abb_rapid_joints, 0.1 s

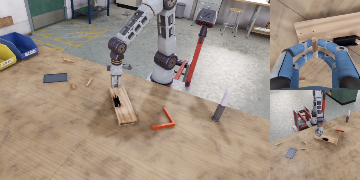R joints 25 11 119 0 49 -59, 712 -184 79, 0 0 -100, 83 55 0, 9, tips 18 -12 146, 18 13 146, -18 13 146, -18 -12 146. Torso joints 214. Base. Camera 1562 265 764, -75 -28 -59, -42 91 9
MoveAbsJ [25.1,11.0,119.4,-0.2,49.3,-58.6], vmax, fine, tool0;
g_MoveTo 8.9;
Set_thumb [18.4,-12.4,145.8];
Set_index [18.4,12.5,145.8];
Set_middle [-18.4,12.9,146.2];
Set_ring [-18.4,-11.7,146.2];
Set_torso [214.4];
Set_base [0.0,0.0,0.0];

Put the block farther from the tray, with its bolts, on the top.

MoveAbsJ [24.6,11.1,121.3,-0.4,47.8,-63.7], vmax, fine, tool0;
g_MoveTo 0.0;
Set_thumb [18.4,-7.7,143.8];
Set_index [18.4,4.8,142.9];
Set_middle [-18.4,4.7,143.2];
Set_ring [-18.4,-3.5,143.1];
Set_base [0.0,-0.1,0.0];
